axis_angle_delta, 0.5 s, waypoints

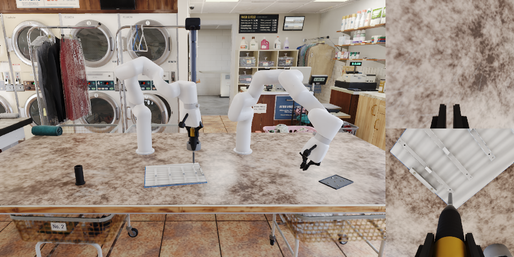R 333 -4 213, -11 8 -99, -57 -82 0, 36. L 485 567 84, -9 -39 -92, -72 -61 33, 8. Camera 1715 -6 627, -96 0 -27, 0 100 0

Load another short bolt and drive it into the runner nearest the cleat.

right position: 0.0 0.0 0.1; gripper: 0.1
left position: 1.1 11.3 -2.1; rotation: 0.87 0.15 0.47 24.1; gripper: 0.9
